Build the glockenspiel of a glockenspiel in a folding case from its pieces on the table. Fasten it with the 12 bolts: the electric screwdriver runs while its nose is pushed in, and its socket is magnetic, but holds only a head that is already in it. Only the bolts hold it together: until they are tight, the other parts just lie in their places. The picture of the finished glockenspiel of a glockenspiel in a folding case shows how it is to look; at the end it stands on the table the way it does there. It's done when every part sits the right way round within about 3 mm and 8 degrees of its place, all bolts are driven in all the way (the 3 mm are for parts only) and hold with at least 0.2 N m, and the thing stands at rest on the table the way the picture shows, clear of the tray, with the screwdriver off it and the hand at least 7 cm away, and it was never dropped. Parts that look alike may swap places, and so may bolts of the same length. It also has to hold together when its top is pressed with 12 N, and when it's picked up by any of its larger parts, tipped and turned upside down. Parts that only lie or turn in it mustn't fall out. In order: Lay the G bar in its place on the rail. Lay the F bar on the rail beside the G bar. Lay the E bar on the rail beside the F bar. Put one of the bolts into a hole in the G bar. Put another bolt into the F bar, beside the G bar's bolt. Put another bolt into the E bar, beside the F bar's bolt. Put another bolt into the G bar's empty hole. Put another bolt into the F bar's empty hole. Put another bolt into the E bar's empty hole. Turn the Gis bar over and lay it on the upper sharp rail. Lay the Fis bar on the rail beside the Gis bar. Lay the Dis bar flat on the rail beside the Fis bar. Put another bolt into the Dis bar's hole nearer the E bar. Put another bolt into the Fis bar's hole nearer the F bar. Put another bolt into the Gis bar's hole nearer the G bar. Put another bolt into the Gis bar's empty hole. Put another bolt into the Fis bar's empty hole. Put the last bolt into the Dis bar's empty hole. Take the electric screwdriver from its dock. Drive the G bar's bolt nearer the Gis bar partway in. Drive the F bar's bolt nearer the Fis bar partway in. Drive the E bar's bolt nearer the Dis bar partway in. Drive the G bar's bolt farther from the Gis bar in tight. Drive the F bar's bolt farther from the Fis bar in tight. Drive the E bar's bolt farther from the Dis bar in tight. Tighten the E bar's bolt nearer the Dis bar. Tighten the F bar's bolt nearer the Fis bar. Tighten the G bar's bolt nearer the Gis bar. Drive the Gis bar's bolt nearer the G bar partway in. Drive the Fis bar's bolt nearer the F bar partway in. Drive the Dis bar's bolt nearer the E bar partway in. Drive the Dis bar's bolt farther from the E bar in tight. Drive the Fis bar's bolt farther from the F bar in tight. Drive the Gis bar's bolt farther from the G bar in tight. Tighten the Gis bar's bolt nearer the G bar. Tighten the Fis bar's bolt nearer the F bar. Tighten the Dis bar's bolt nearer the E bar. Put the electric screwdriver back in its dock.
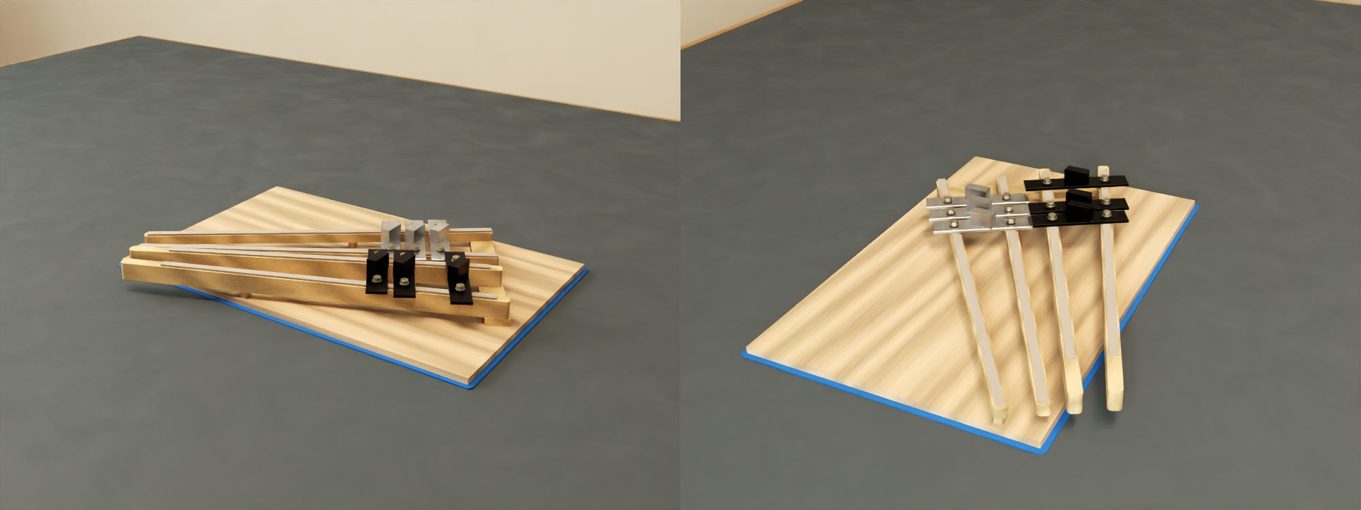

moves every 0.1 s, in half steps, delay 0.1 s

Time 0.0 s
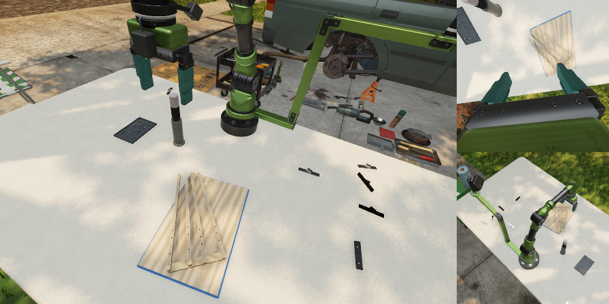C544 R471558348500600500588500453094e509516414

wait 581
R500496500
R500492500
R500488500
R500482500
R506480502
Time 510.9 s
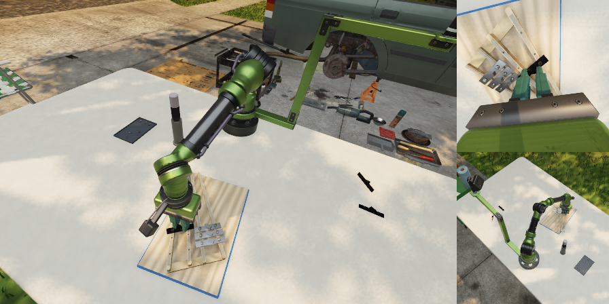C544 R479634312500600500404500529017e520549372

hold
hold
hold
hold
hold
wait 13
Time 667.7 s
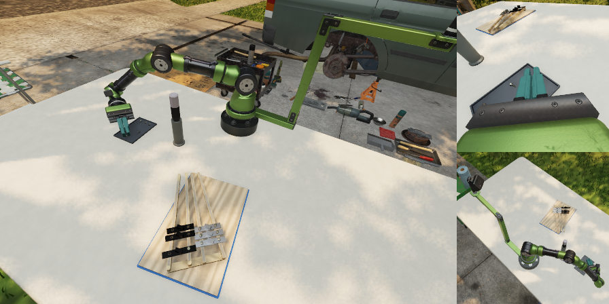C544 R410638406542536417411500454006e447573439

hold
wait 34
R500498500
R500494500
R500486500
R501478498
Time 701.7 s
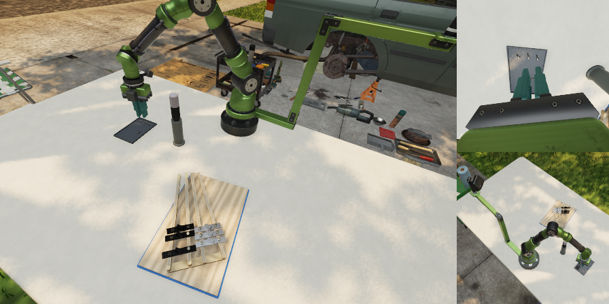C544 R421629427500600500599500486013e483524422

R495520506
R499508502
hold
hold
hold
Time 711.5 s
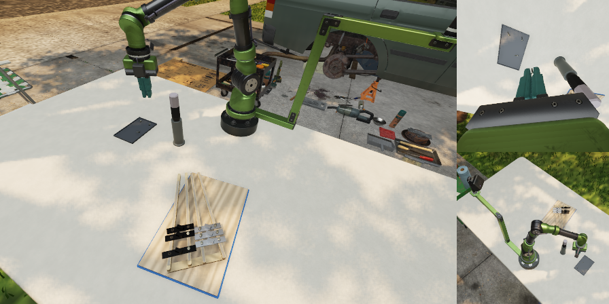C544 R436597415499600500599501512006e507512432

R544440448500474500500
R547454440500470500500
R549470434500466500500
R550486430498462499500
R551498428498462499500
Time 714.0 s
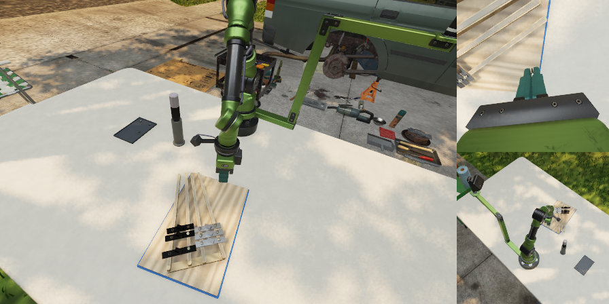C544 R507634351500600500503500600006e510520404

R507524495
R503518500
R500512500
hold
hold
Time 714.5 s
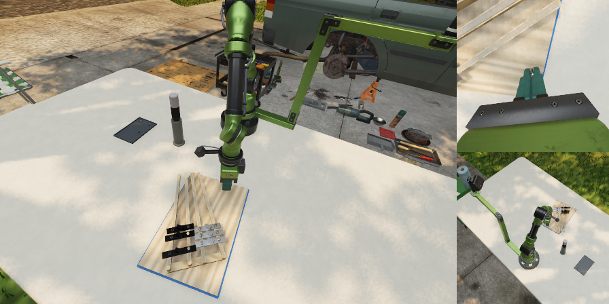C544 R509640349500600500499500600006e509523399

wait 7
R500502500500500500515
R500502500500500500509
hold
hold
hold
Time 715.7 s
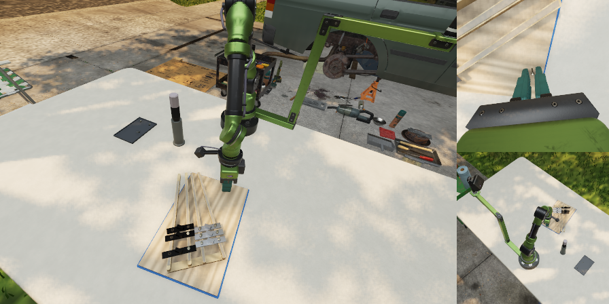C544 R509640349500600500499500600015e509523399

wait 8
R500498500
hold
R498496499
R497492500499500507500
R499488502500500516506
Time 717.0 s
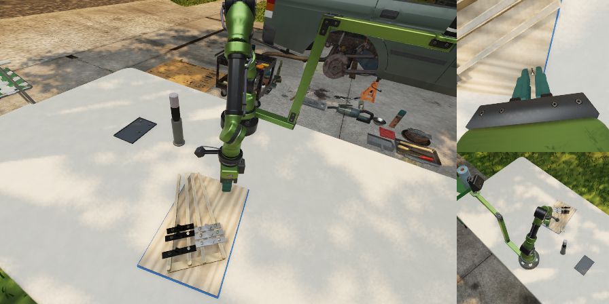C544 R509640349500600500499500600015e509523399

R499490502501500524500
R497492500503502535500
R496494502503502545500
R496494502502502552500
R496494502502502555500
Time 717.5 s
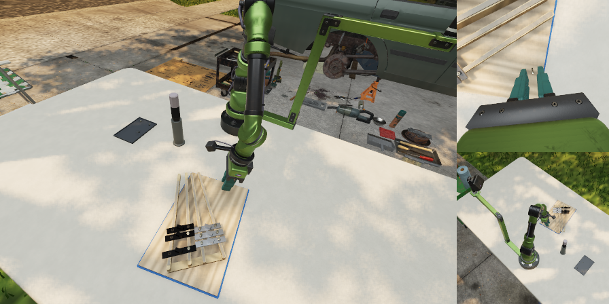C544 R508637349473596501500499600021e521522398

R497492500501502557500
R497494500500502556500
R499496502500502556500
R499496502501502557500e570556463
R499496502501502554500e552560459
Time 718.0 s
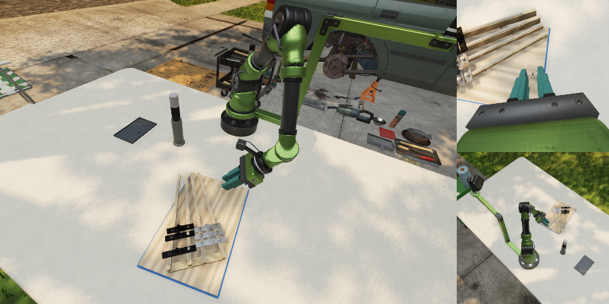C544 R507636350429570503503499600021e542530390

R500498503500502546500e534556463
R502498501502500537500e522548469
R502498501500500526500
R499500502500500516500e508522486
R499500502
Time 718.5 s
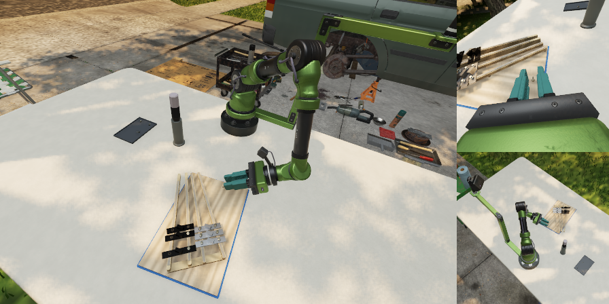C544 R507635350407537504504500600021e552544382

R500500500
hold
hold
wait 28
R498504499
R497508498
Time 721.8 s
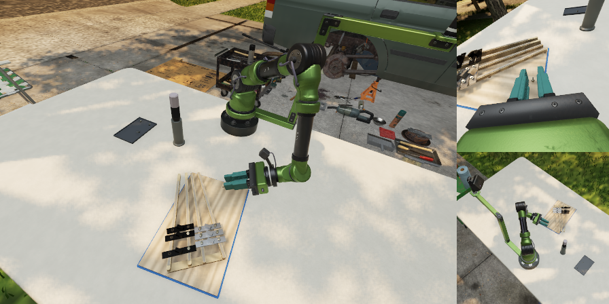C544 R507635350406535504504500600021e552545381

R497510495
R498508496
R498508499
R500506500
hold
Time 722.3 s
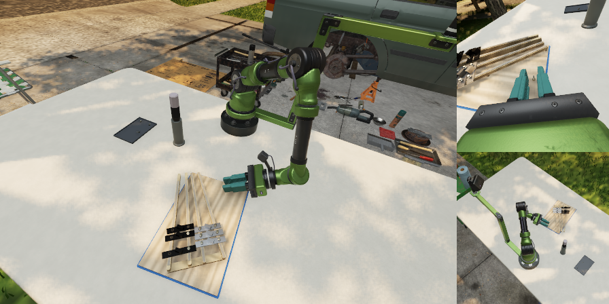C544 R507637349406535504504500600021e552547380

hold
R500502500
hold
Re510504503
hold
R500502500500500500500
hold
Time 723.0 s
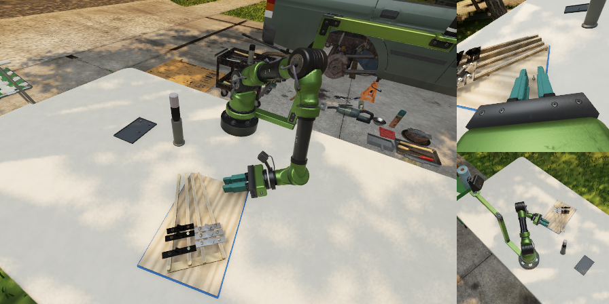C544 R507637349406534504504500600021e553547380

hold
hold
hold
hold
hold
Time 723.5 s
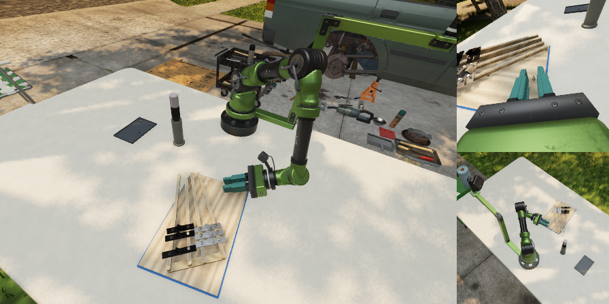C544 R507637349406534504504500600021e553548380

hold
R500502500500500500479
hold
hold
hold
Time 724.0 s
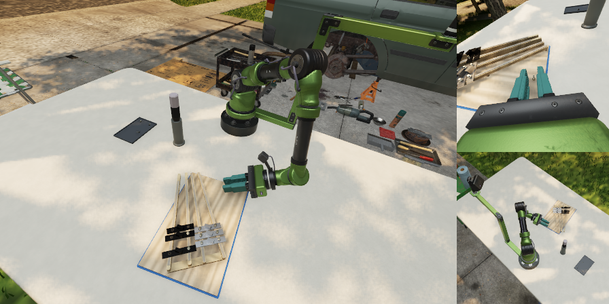C544 R507637349406534504504500600013e553548380

hold
hold
hold
hold
hold
hold
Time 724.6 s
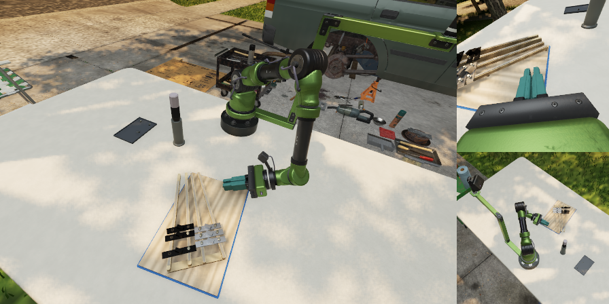C544 R507637349406534504504500600006e554548380

hold
Re506500502
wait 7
R500500500
R500498500
R500492500e486490499
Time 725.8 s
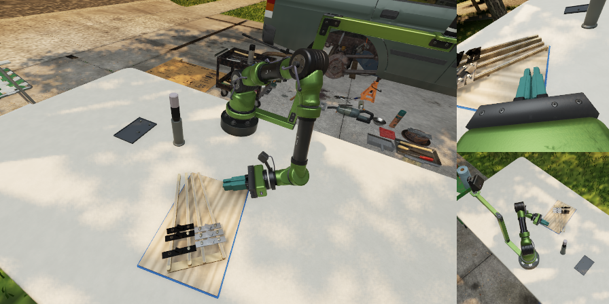C544 R507637349406534504504500600006e554548380

R500484500
R500478500498502499500
R497472498494502498500e484474510
R491470493488506493500
R487472487477512487500
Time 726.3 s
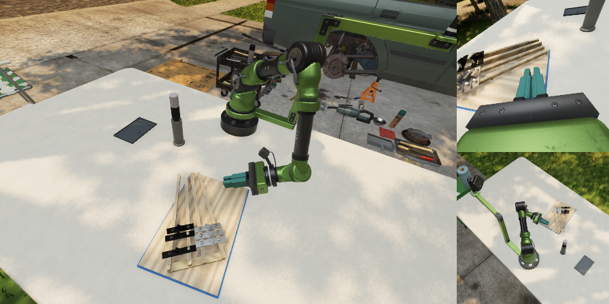C544 R507632349407535504505502600006e551543382

R483474479464518482500
R477474471454522477500e462458526
R473476469450528473500
R472480468448532469500
R473484466449534468500
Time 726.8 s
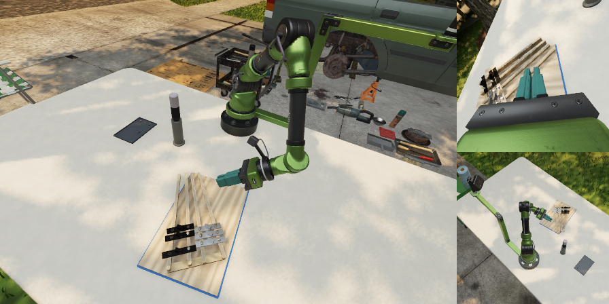C544 R501625343416554505526533591006e541533387

R476486466452538470500
R476490466455540470500
R476496466458542470500
R477500464461546469500
R478502463463548469500
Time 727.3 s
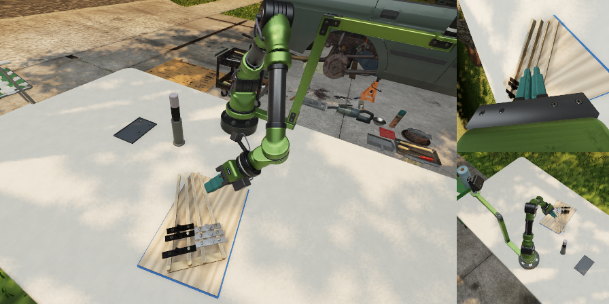C544 R494622334437577503567553553006e528527391

R478504463465548470500
R478504463468550470500
R480504464472552468500
R480504461476554466500
R481504460479556466500
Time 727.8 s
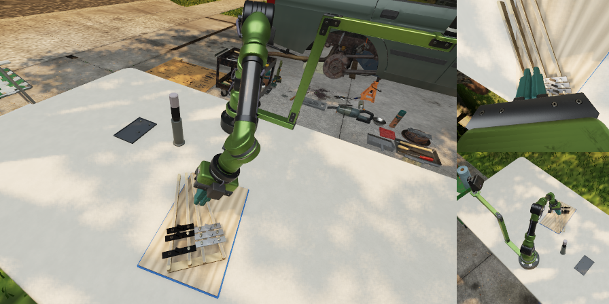C544 R488623324463593500593537498006e518529389

R481504460482556468500
R483506464485552470500
R485512468490542474500
R489514476492532481500
R494516485494520488500
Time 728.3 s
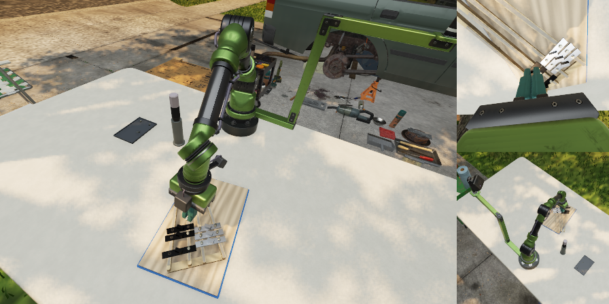C544 R484625314491599497586507449006e507536384

R498516493498510493500
R497512498
R498506499
hold
hold
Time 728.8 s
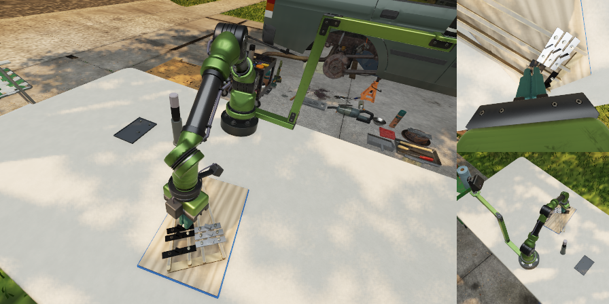C544 R483628311496600495581500441006e504539382

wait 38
R502500501
R503502505
R505504507
R507508508
R508508509
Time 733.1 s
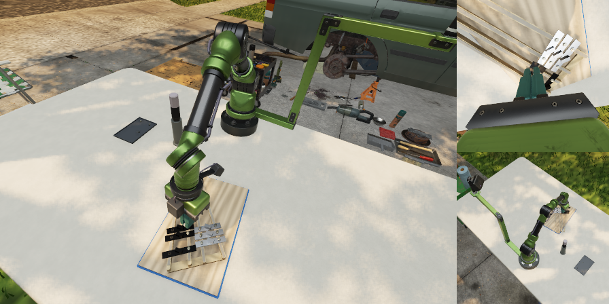C544 R483629312496600495581500441006e504538383

R507510508
R503510505
R500510503
R500510500
R500508500
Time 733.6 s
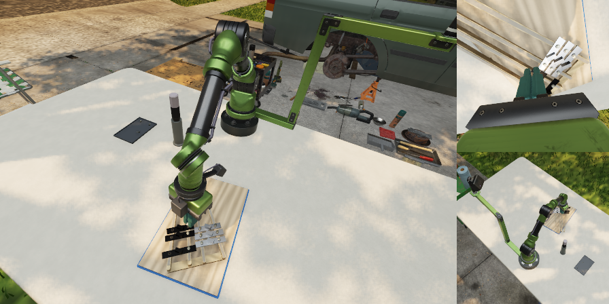C544 R485632314496600495581500441006e505538383

R500504500
R500504500
R500504500
hold
hold
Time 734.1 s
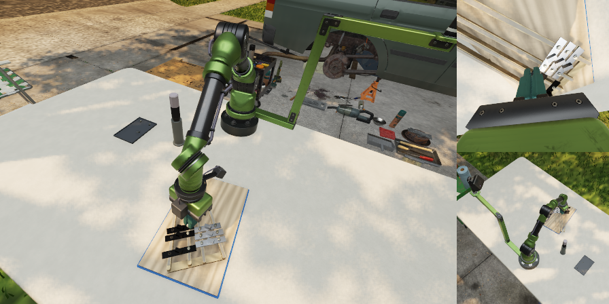C544 R485633314496600495581500441006e504538382

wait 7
R498502499
hold
R499504502
R499504502
R500504500
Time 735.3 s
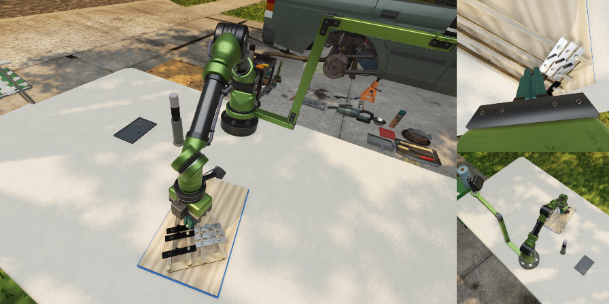C544 R484634314496600495581500441006e504539382

R500504500
hold
R500502500
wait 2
Re510500497
hold
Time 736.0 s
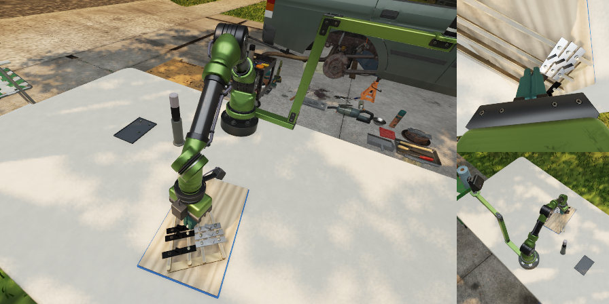C544 R484634314496600495581500441006e504539382

hold
hold
hold
R500502500500500500514
R500502500500500500504
hold
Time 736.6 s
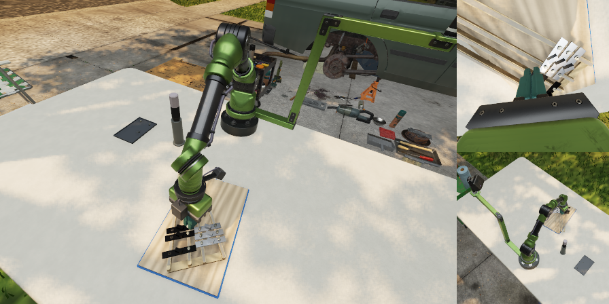C544 R484634314496600495581500441006e505539382

hold
hold
hold
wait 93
R500498500
R500494500
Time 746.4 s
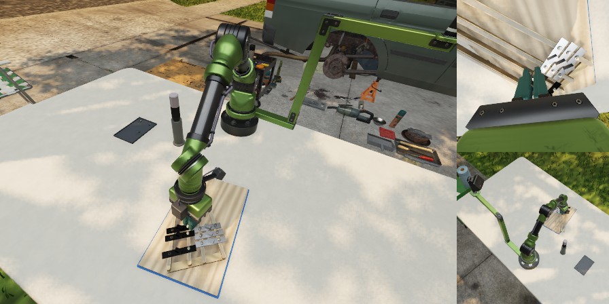C544 R484634314496600495581500441010e505539382

R500490500
R500486500
R499480502
R496474505
R490472515500498500503
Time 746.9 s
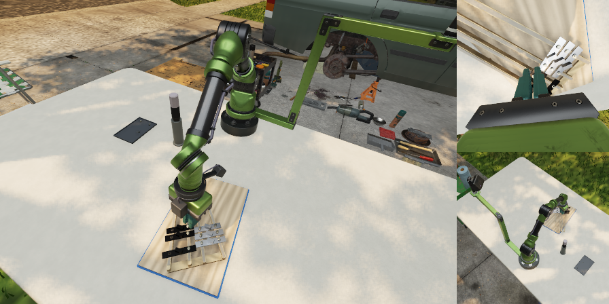C544 R484631314496600495581500441010e506538383

R482472529500496500500
R474470543502492501500
R467468558502490501500
R461466569500488500500
R456466575501488498500
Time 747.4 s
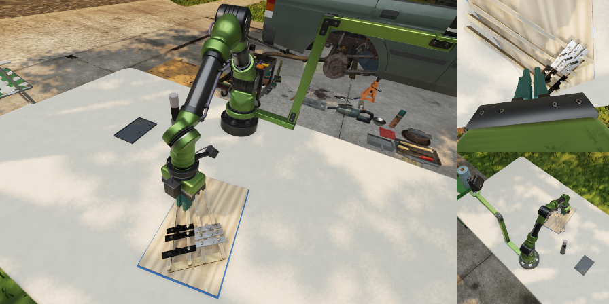C544 R479623324496600495584501446010e505530391

R454466578503486500500
R454466578503484500500
R454466578503484500500
R454464578503484500500
R455466577502484501500
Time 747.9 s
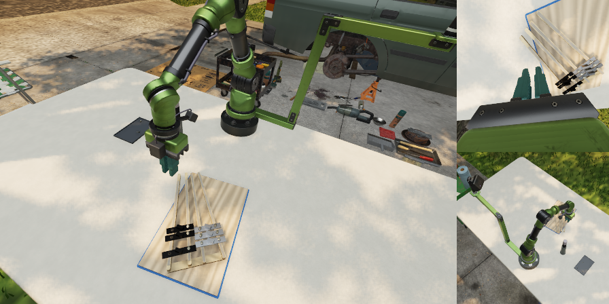C544 R466614345497600495591501458013e503521407

R455470574502484501500
R454474575503482500500
R455478577503482500500
R455482577503482500500
R454486578503480500500
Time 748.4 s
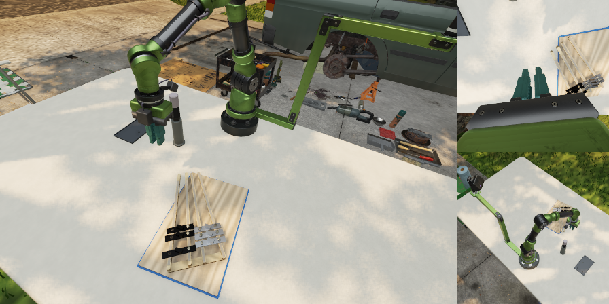C544 R454606366498600496596501473013e503516419

R454490578503480500500
R457494578503480500500
R457496578502480501500
R456496575502480501500
R455500574503480500500
